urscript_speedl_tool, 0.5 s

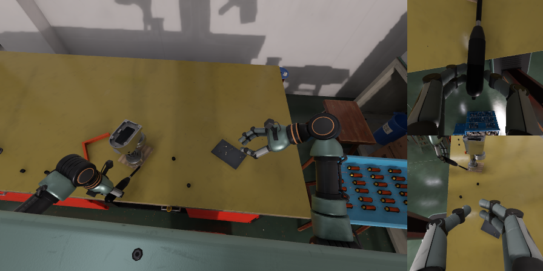R 140 538 306, -76 64 14, 18 0 98, 14, tips 0 -16 146, 12 15 147, -12 15 146. L -345 702 188, 0 100 0, 95 0 -30, 27, tips 0 23 145, 12 -21 147, -12 -21 147. Base. Camera 799, 0 84 54, 100 0 0

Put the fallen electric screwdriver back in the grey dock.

speedl(in_tool([0.000, 0.000, 0.000, 0.00, 0.00, 0.00]), a=5) # right
rq_move(227) # right
set_thumb([0.000, 0.000, 0.000]) # right
set_index([0.000, 0.000, 0.000]) # right
set_middle([0.000, 0.000, 0.000]) # right
speedl(in_tool([0.022, 0.001, -0.052, 0.00, 0.00, 0.00]), a=5) # left
rq_move(231) # left
set_thumb([0.000, 0.000, 0.000]) # left
set_index([0.000, 0.000, 0.000]) # left
set_middle([0.000, 0.000, 0.000]) # left
set_base([0.000, 0.000, 0.000])
